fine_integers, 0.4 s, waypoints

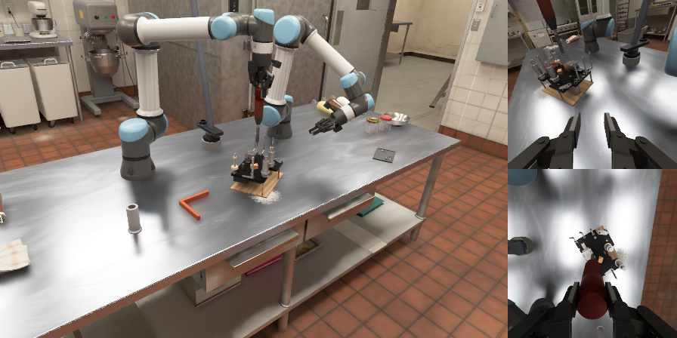R 382 -11 390, 0 -1 -100, 100 1 0, 37. L 420 306 169, -36 -81 -46, -87 47 -15, 34. Camera 1461 -911 775, -68 56 -46, 62 78 4
38151,-1056,39023,22096,22284,-86,3671,41994,30551,16853,10135,-18952,8031,3400

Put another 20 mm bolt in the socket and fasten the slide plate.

38322,-2477,37223,22064,22256,-135,41,45843,40244,14853,9038,-22128,6520,3400
